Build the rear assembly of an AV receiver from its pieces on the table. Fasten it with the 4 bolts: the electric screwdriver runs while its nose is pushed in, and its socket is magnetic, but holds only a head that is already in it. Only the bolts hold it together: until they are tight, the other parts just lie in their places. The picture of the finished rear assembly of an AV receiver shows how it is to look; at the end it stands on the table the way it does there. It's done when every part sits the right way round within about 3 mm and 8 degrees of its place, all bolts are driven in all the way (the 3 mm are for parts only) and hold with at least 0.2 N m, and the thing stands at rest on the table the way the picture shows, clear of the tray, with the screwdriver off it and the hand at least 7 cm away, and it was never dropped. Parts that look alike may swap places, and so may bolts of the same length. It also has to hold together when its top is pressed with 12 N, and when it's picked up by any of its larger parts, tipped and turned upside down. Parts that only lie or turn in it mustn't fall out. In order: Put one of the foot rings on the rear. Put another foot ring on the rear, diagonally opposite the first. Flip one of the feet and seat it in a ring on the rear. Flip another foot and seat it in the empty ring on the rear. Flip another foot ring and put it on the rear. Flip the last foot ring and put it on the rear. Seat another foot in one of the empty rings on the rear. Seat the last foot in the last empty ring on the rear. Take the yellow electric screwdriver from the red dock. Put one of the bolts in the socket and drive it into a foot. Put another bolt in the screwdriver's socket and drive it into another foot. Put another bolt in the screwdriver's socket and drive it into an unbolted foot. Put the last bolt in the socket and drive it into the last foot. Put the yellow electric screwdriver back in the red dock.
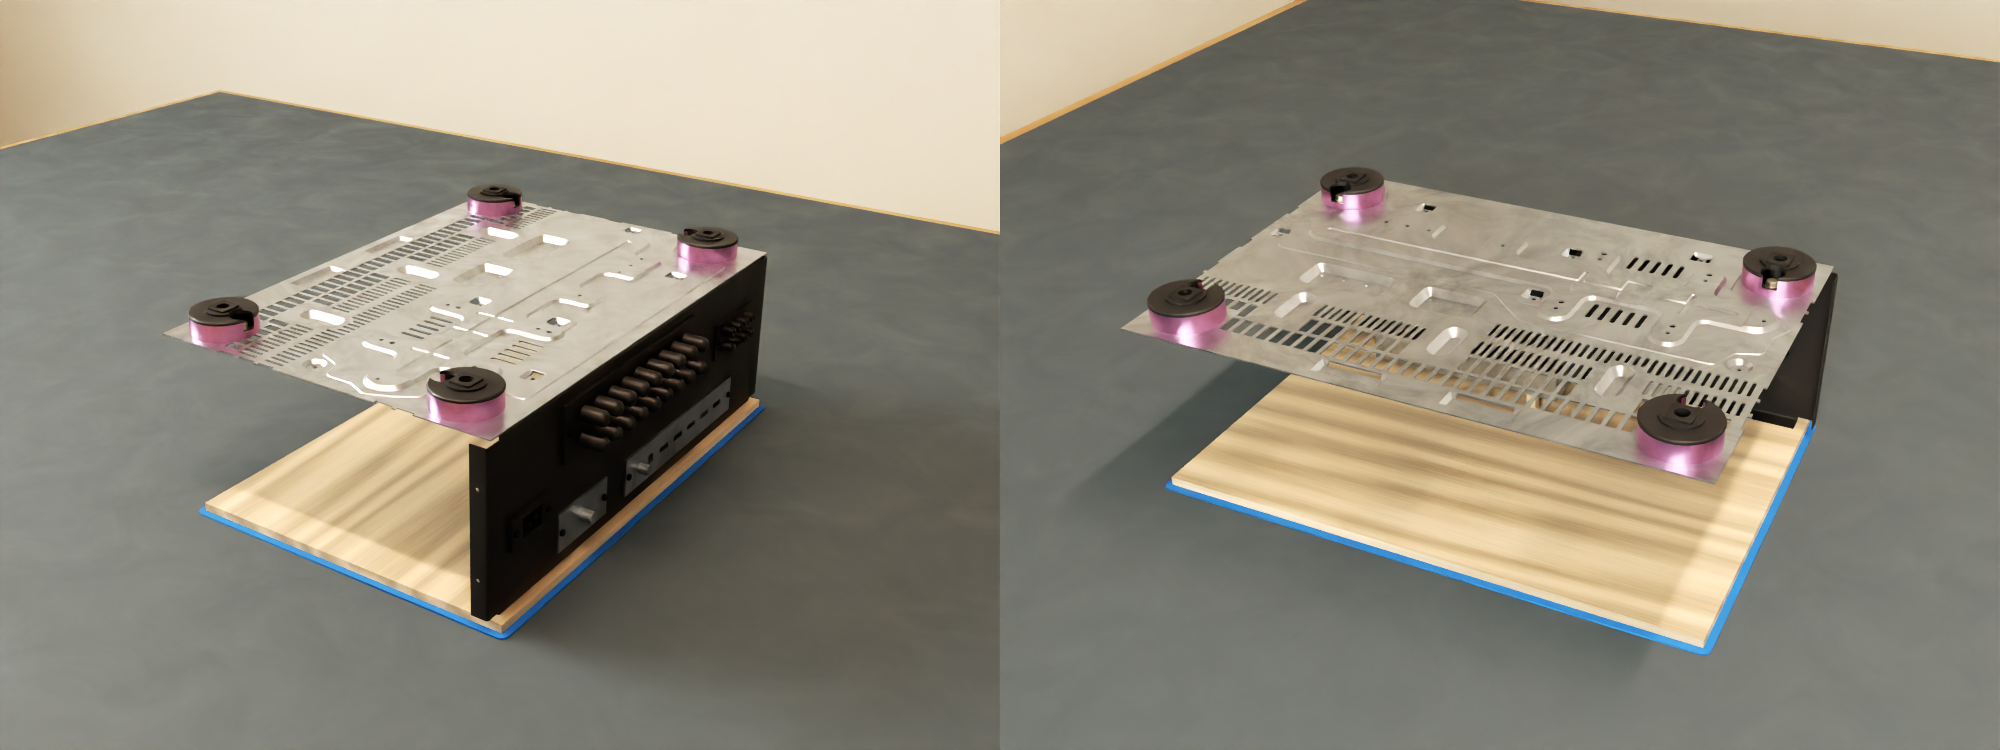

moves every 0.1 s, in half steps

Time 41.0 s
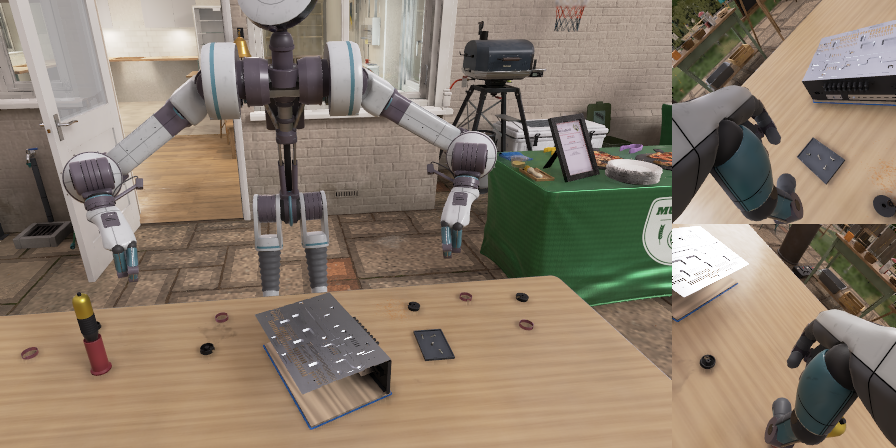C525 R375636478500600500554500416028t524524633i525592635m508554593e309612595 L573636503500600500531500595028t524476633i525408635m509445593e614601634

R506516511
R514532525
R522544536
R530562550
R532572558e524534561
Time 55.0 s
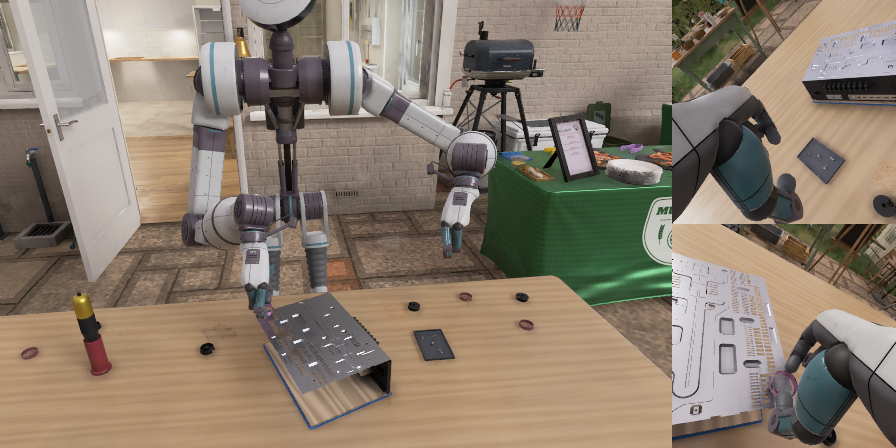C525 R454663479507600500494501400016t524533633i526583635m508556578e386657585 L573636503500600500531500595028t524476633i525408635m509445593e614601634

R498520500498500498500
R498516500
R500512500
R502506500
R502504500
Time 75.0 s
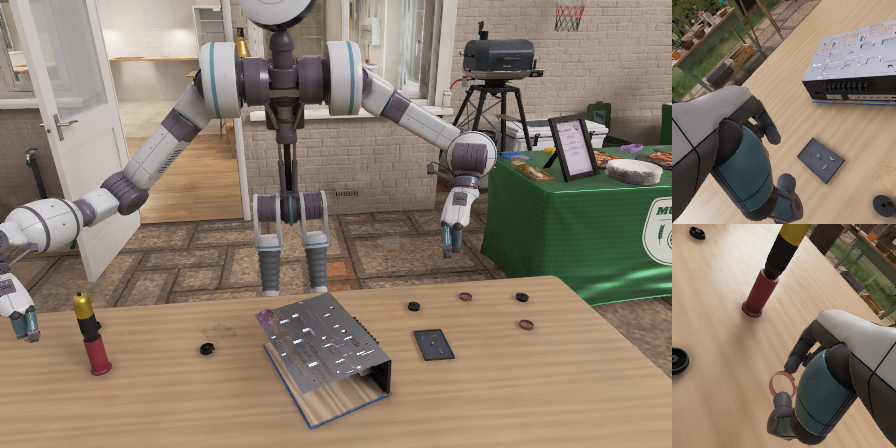C525 R306676474500600500568500426017t525532634i526582635m508556579e323627594 L573636503500600500531500595028t524476633i525408635m509445593e614601634

R557402490500510498500t499505497
R563406491500510498500
R566412491500510500500
R571412490500510498500
R573414490500510498500e504502489
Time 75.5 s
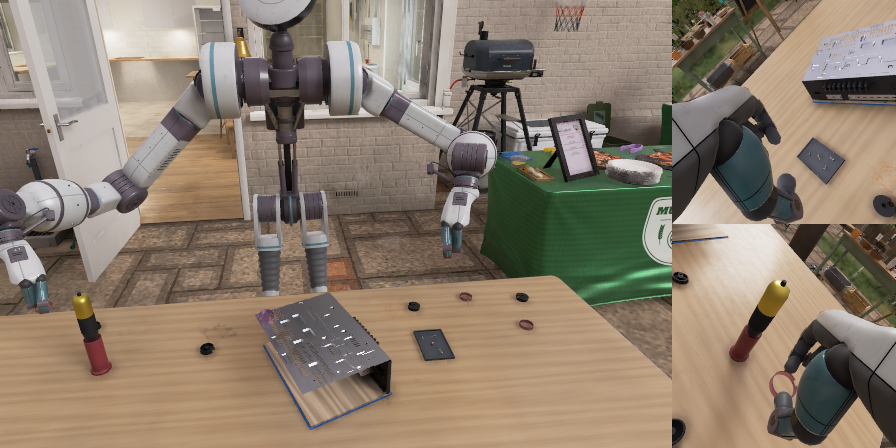C525 R323652472500600500561500420017t524532634i526582635m508556579e322626596 L573636503500600500531500595028t524476633i525408635m509445593e614601634

R575414487500510498500
R579418488500510498500
R584420486500510498500
R586426487500510500500
R588430485500508500500e509500459
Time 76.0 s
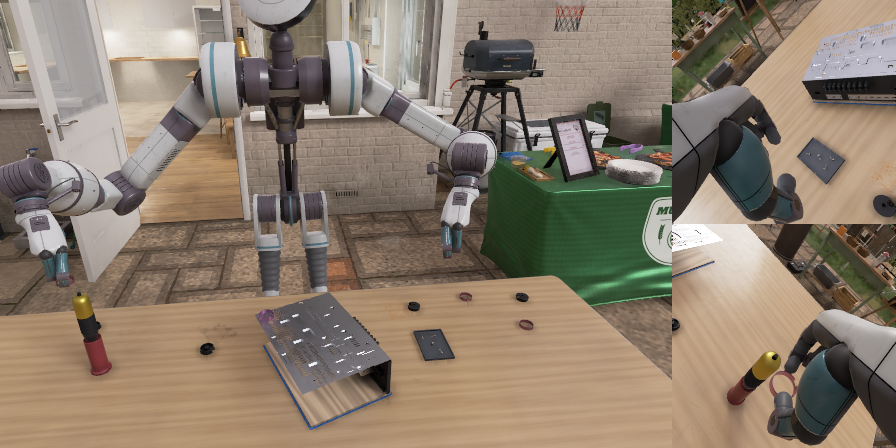C525 R343632468499600500553501415017t524532634i526582635m508556579e323626591 L573636503500600500531500595028t524476633i525408635m509445593e614601634

R590434485500508498500
R594440484500510498500
R598444485500510498500
R600448483500510500500e525502441
R602452485500510500500
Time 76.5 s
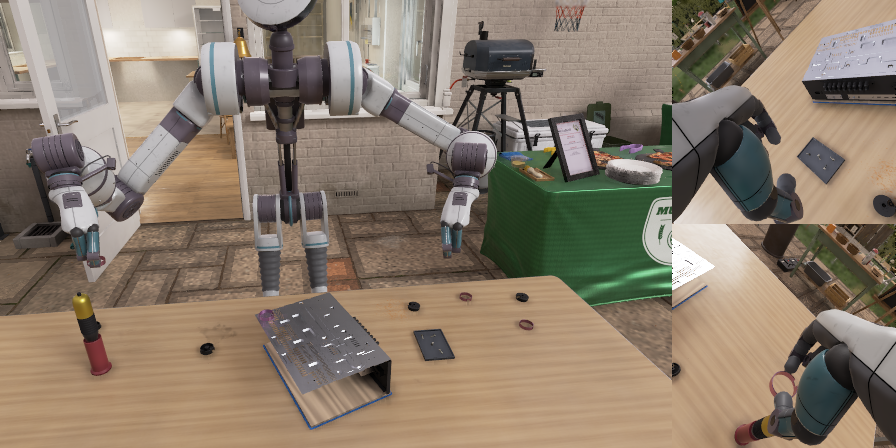C525 R367618465499600501546501411017t524532634i526582635m508556579e326625578 L573635503500600500531500595028t524476633i525408635m509445593e614601634

R606456484498510498500
R606460484498510498500
R608466485498510498500e547506429
R608470485500510500500
R610476485500510500500
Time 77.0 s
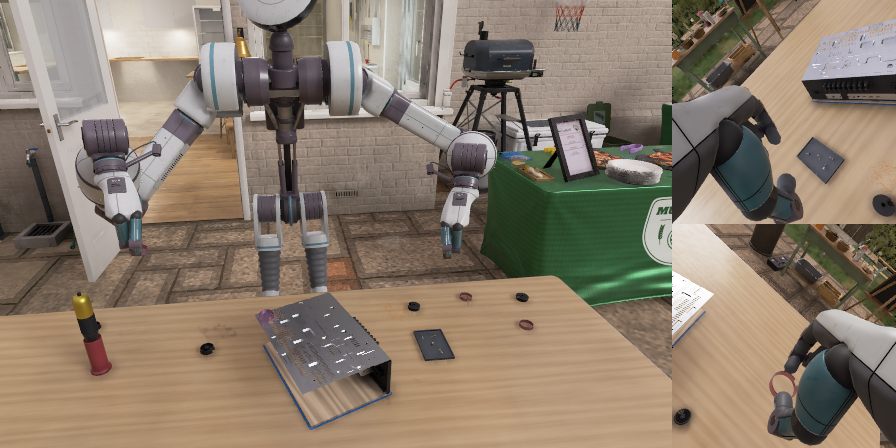C525 R394609461499600501537501407016t524532634i526582635m508556579e336626560 L573636503500600500531500595028t524476633i525408635m509445593e614601634

R611478483498510500500i501493498e567504431
R613484481498508498500
R613490483500508498500
R610494485500510500500t500504498
R612500485500510500500t500503498i501493497
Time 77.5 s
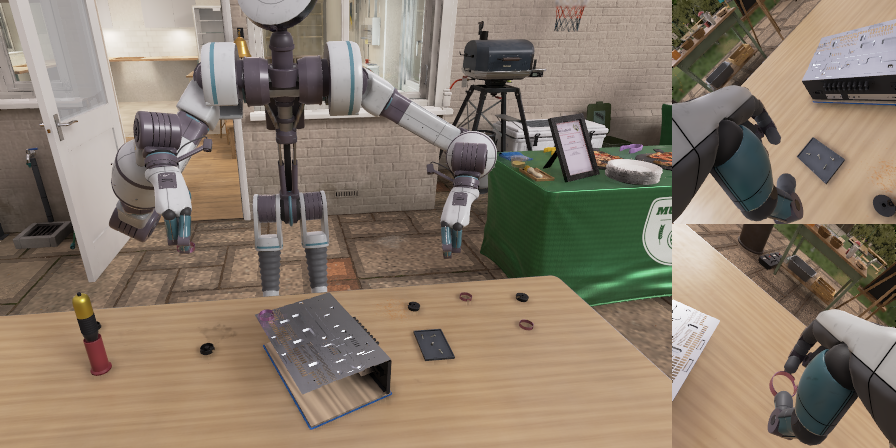C525 R422606456500600500529501404016t524532633i526582636m508556579e354627544 L573636503500600500531500595028t524476633i525408635m509445593e614601634

R615502484498510500500
R613508481498510500500i501494497
R611512483498510500500
R609520483500510500500t500502498
R609526483500510500500t500503498i501493497
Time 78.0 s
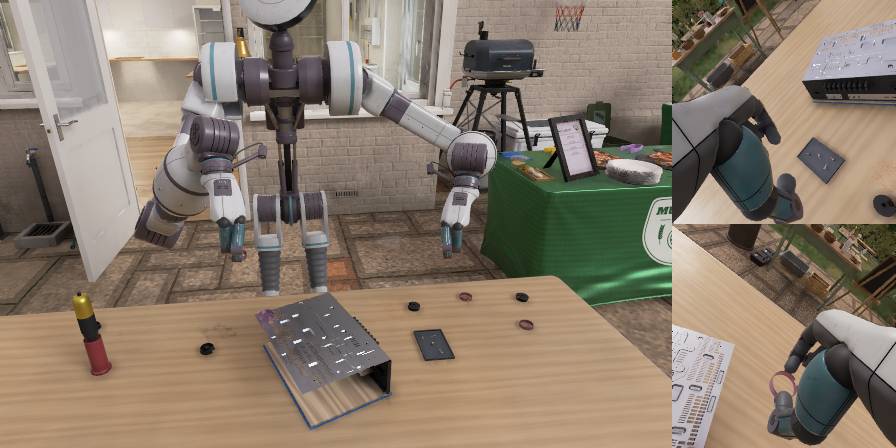C525 R450609452500600501520501402016t524532633i526582636m508556579e375628533 L573636503500600500531500595028t524476633i525408635m509445593e614601634

R609530483498510500500
R608536485498510500500i501492497
R606540484498510500500
R604544486498510500500i501493497e565498487
R602550485498510500500e531478473
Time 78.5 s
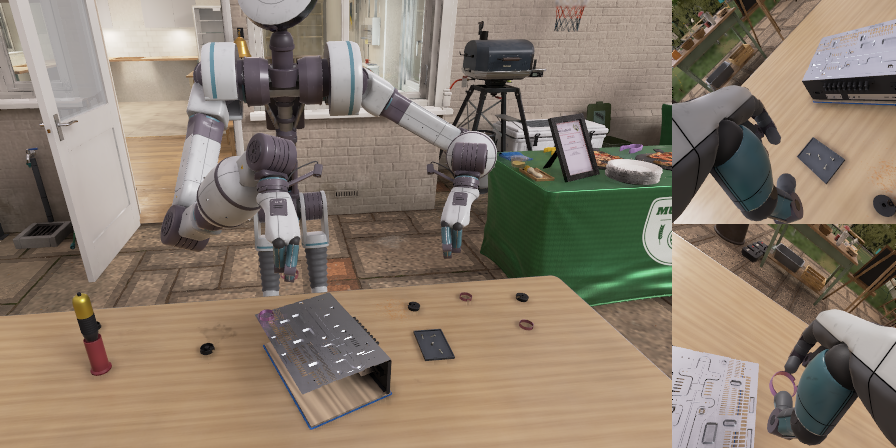C525 R477619448499600501511501401016t525532633i526582636m508556579e395629528 L573636503500600500531500595028t524476633i525408635m509445593e614601634

R596556486498510498500e516466464
R592560484498510498500t499503498e513460462
R592566486500510498500e519460461
R588570485498510498500e535472474
R584576486498510498500
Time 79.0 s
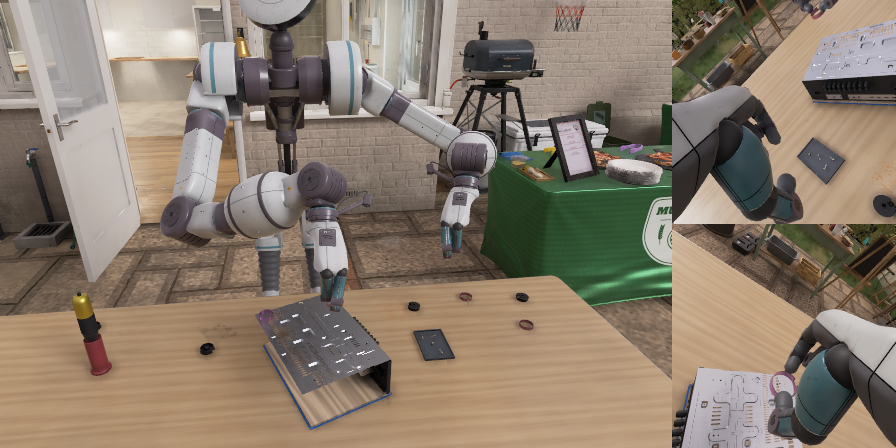C525 R500635444499600500502500400016t524532633i526582636m508556579e401620519 L573636503500600500531500595028t524476633i525408635m509445593e614601634

R579582490498510498500
R575582491500508498500
R565580491500508498500
R552574491498508498500e549508511
R538558494
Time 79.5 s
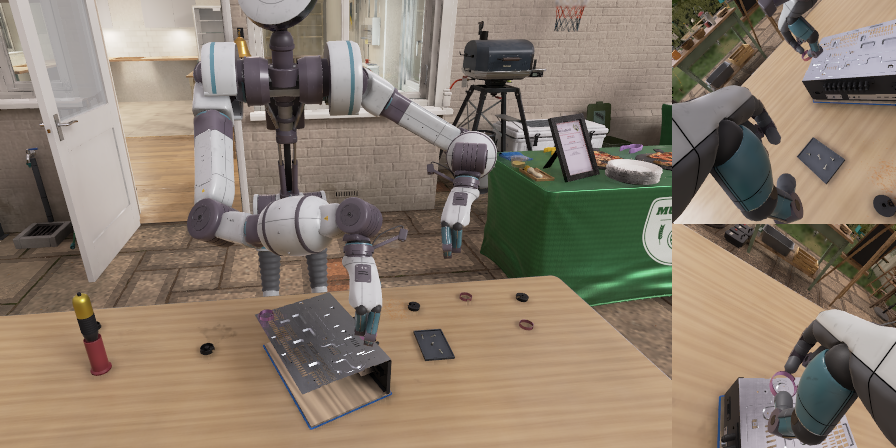C525 R516654441499600501494501400016t524532633i526582636m508556579e418623522 L573636503500600500531500595028t524476633i525408635m509445593e614601634

R523540496498504500500
R511518498
hold
hold
R498502500
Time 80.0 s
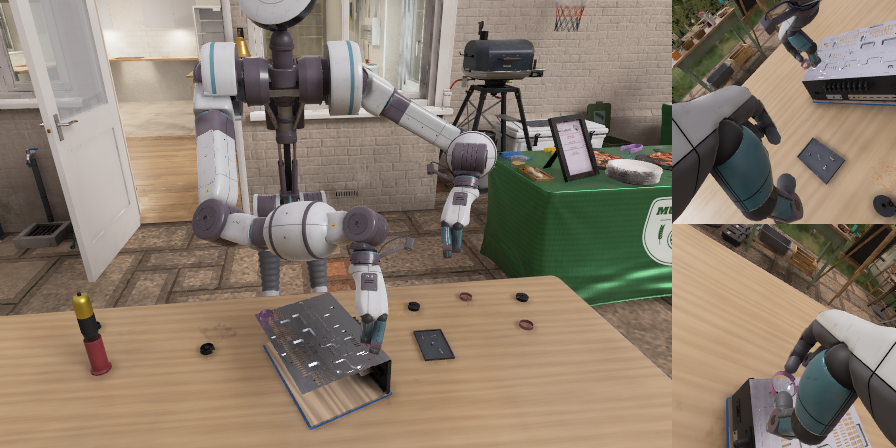C525 R519657441499600500493500400016t524532633i526582636m508556579e421623523 L573636503500600500531500595028t524476633i525408635m509445593e614601634

hold
hold
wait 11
R500502500500500498500
R500504500499502496500
R500510500499502492500
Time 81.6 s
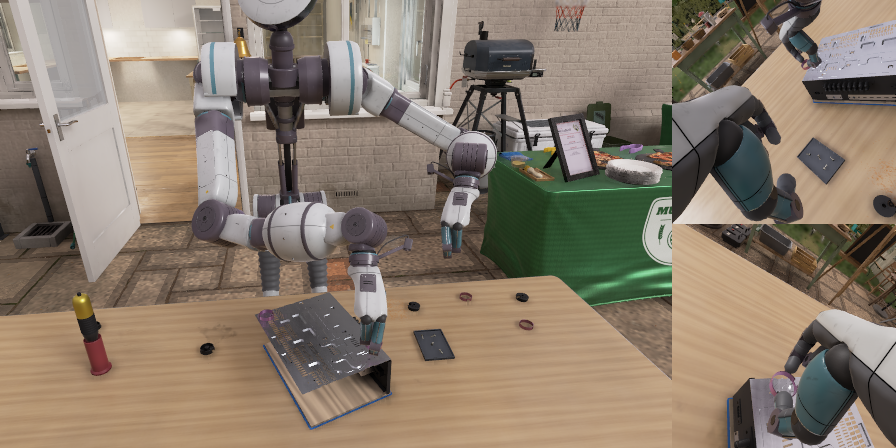C525 R519658441501600500492500400016t524532633i526582636m508556579e420624524 L573636503500600500531500595028t524476633i525408635m509445593e614601634

R500512498498502489500
R500518498496500487500
R500522500496500487500
R500524500498502489500
R500520498497502491500t499503498
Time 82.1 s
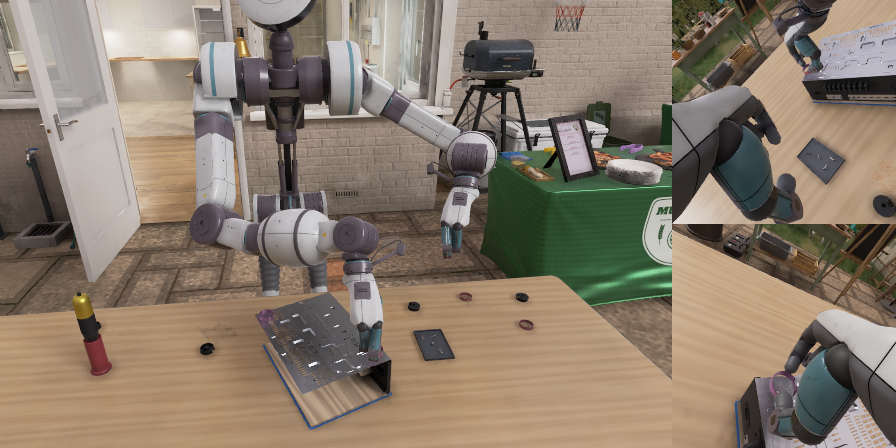C525 R519663440511599498491499400016t524532633i526582636m508556579e417628527 L573635503500600500531500595028t524476633i525408635m509445593e614601634

R500520500
R498520500
R500512500
R500506500
hold
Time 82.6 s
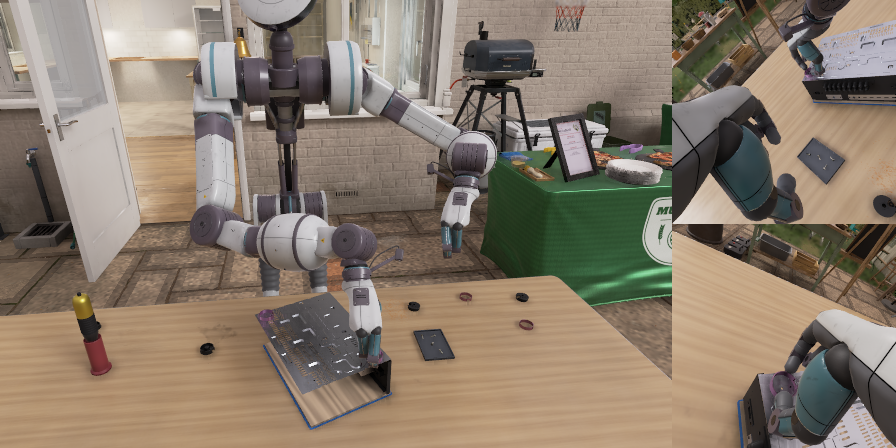C525 R519666440512599497491498400016t524533633i526582636m508556579e417629529 L573636503500600500531500595028t524476633i525408635m509445593e614601634

R500502500t500502499i501495498
Rt500501500i500498500
Rt500499500i500501500
hold
Rt500498500i500502500
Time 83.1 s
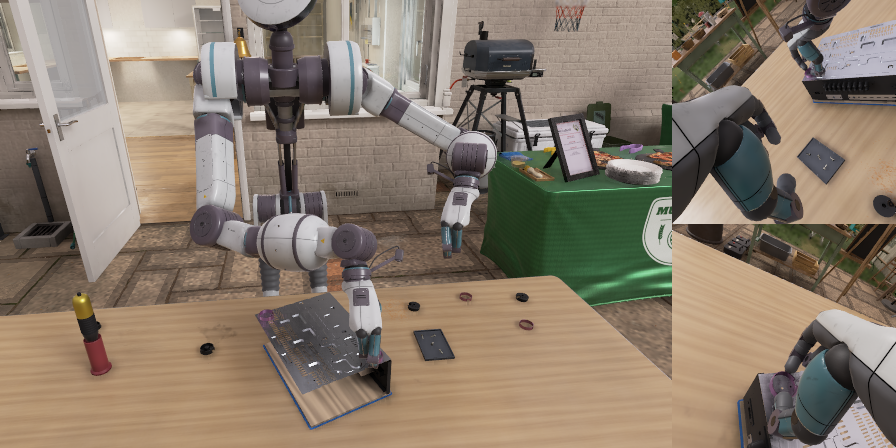C525 R519666440512599497491498400017t524532633i526583636m508556579e417629529 L573636503500600500531500595028t524476633i525408635m509445593e614601634

Rt500497500i499504500m500499504
Rt500494500i499507499m500500507
Rt500493500i499508499m500500507
Rt500495500m500500507
Rm500499506
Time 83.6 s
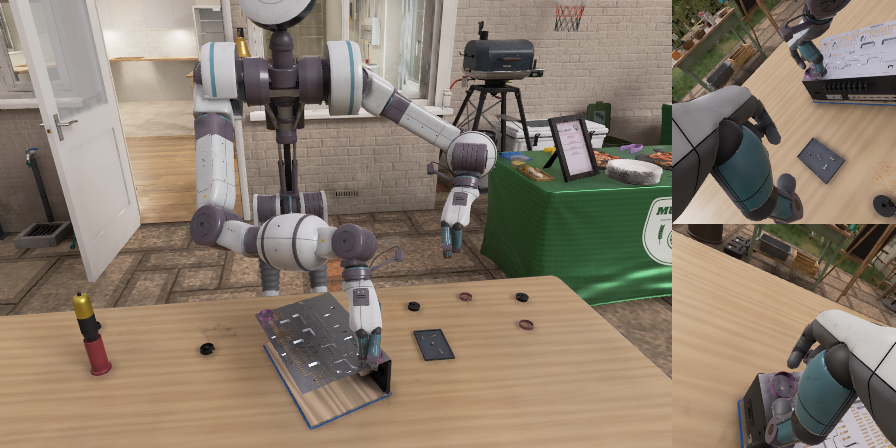C525 R519666440512599497491498400029t524524633i524592635m508555588e417629529 L573636503500600500531500595028t524476633i525408635m509445593e614601634

Rm500499506
hold
hold
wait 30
R500496500
R500492500
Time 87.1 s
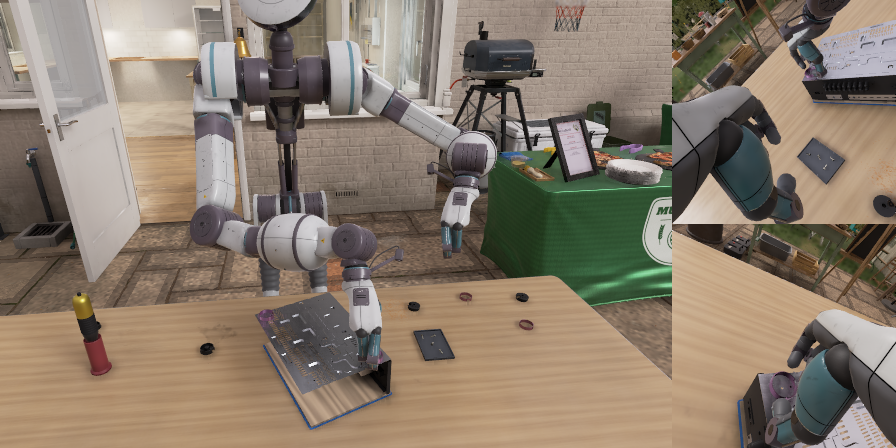C525 R519666440512599497491498400029t524524633i524592635m508554593e417629529 L573636503500600500531500595028t524476633i525408635m509445593e614601634

R498482500
R494474501
R481466505500496500500
R464466510502494500500e459496491
R440468518502492502500
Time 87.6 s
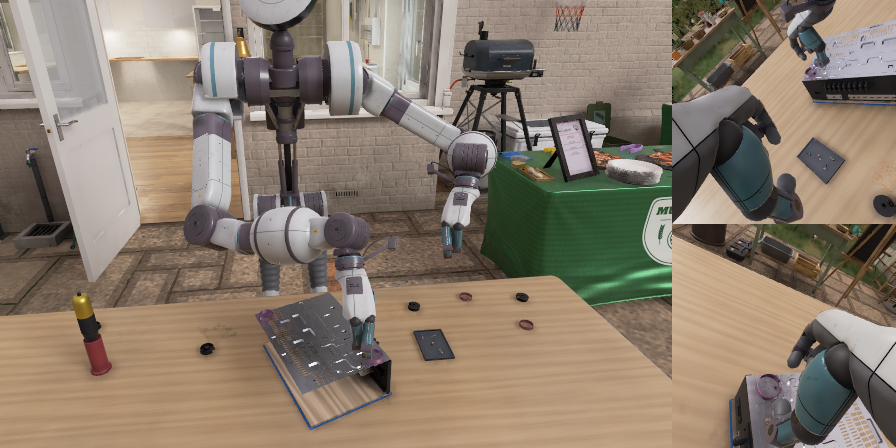C525 R514659442512599497494498400029t524524633i524592635m508555593e412629528 L573636503500600500531500595028t524476633i525408635m509445593e614601634

R421470523502490502500
R406476528501486504500
R399480529501486504500e394502512
R397486531502486502500
R395488530504486503500
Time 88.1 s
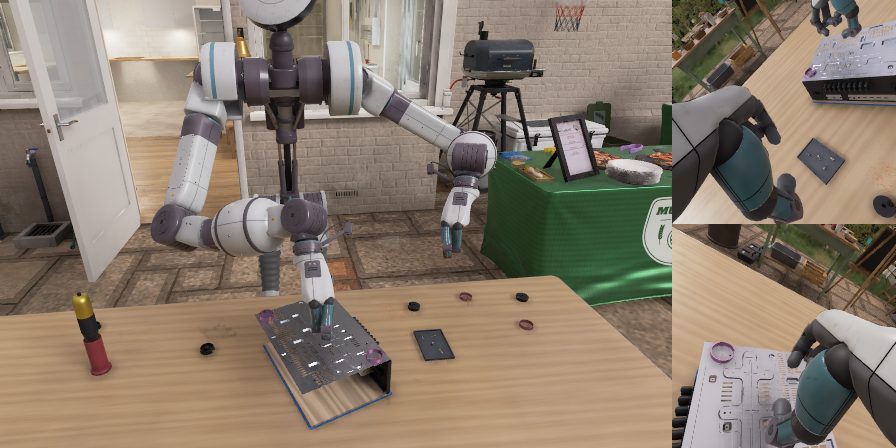C525 R491653449510599498505498400029t524524633i524593635m508555593e389630530 L573636503500600500531500595028t524476633i525408635m509445593e614601634

R395494532503486505500
R395498532501486504500e389488529
R395504532501486504500
R393508532504484503500
R395512530504484503500
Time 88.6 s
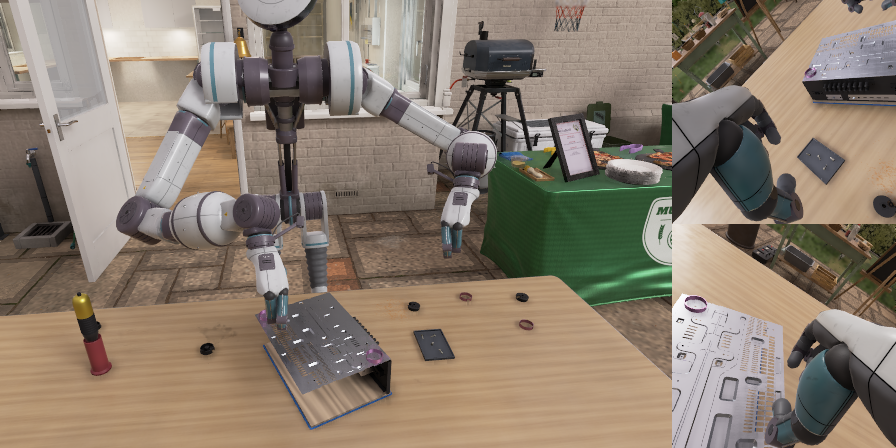C525 R467653457507600500516499401029t524524633i524593635m508555593e362628539 L573636503500600500531500595028t524476633i525408635m509445593e614601634

R395514530502486502500
R397520531501486504500
R397524531501486504500e396460551
R399528529501486504500
R401528529502486502500
